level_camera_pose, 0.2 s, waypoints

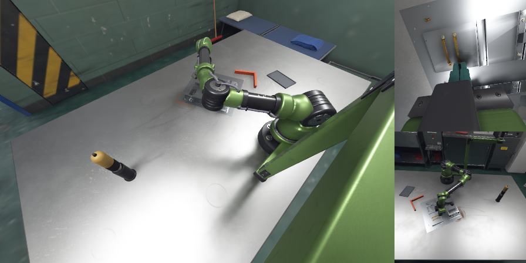R 45 507 652, 7 98 19, 93 1 -38, 6. Camera 531, 0 85 52, 100 0 0
R511627413507598519593501462006

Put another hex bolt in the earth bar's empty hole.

R511627413507598518593501462003
